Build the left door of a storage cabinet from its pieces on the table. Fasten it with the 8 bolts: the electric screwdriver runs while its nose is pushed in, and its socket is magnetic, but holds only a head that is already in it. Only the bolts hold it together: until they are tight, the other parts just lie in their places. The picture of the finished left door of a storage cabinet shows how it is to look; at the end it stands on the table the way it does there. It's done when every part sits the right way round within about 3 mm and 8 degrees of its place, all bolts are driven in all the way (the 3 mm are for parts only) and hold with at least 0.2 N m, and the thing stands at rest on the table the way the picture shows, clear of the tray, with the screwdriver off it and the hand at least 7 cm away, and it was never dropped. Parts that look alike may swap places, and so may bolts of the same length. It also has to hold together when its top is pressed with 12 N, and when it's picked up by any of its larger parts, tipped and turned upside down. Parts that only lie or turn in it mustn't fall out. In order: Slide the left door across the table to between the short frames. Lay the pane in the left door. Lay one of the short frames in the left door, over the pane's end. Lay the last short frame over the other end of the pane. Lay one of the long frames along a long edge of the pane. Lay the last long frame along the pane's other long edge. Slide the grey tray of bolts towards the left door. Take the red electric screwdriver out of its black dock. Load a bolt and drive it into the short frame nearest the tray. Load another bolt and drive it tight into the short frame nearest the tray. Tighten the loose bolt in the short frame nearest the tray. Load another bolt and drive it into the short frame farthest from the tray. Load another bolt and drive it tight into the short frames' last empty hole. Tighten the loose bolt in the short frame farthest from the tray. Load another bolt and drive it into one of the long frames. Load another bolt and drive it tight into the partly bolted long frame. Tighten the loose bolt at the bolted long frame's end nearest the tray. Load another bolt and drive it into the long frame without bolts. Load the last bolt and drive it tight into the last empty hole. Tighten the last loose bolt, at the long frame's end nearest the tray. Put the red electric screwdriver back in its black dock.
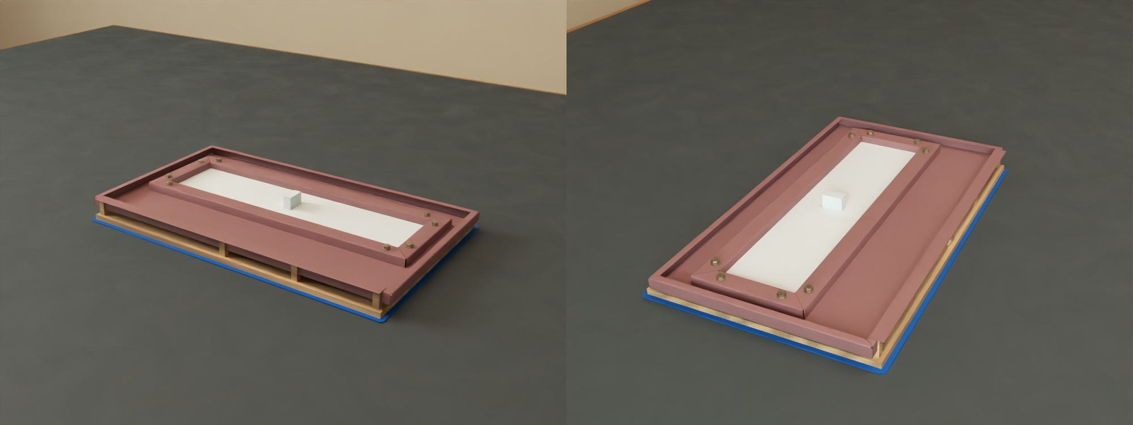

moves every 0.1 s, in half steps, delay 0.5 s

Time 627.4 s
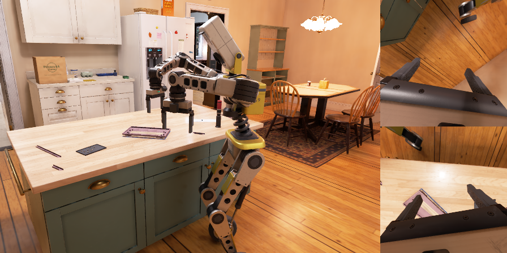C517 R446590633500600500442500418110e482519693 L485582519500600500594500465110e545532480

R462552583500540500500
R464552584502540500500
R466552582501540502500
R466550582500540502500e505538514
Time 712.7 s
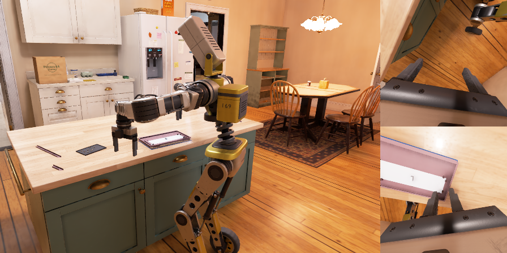C517 R476618688500600500540500592027e548556711 L425618534500600500591501460097e459549476

B500500581
R500500500 B500500580
R503500505 L500500502 B500500578
R504500507 L497500505 B500500575
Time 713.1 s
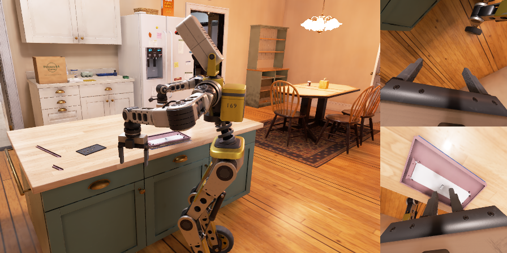C517 R450618668500600500514500599027e513557710 L442618506499600500599501485097e490550459

R504500507500502502500 L492500506500502500500 B500500571
R504500509 L490500506500504500500 B500500568
R505500512500502500500 L488500505 B500500564
R505500514500504500500 L486500507500504500500 B500500558
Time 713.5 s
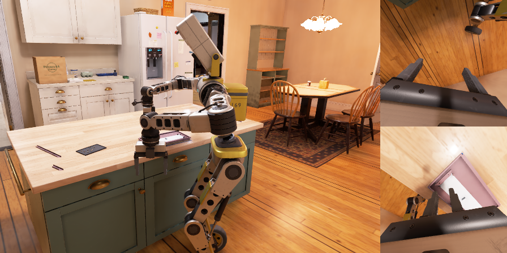C517 R431618644500600500489500599027e482557700 L464618484500600499599500511097e523550452

R506500518500506500500 L483500508500504500500 B500500552
R505500520 L482500508500504500500 B500500547
R505500520500504500500 L480500507500506500500 B500500541
R505500522500506500500 L478500507500506500500 B500500533
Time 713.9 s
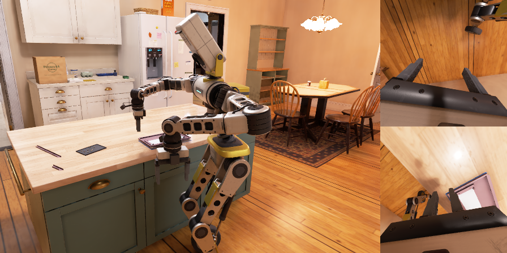C517 R421618621500600500469500595027e458557686 L485618472500600499595500530097e550550451

R506500526500506500500 L477500509500506500500 B500500526
R506500526500506500500 L475500508500506500500 B500500519
R506500526500506500500 L475500508500506500500 B500500512
R504500526500506500500 L475500508500506500500 B501500506
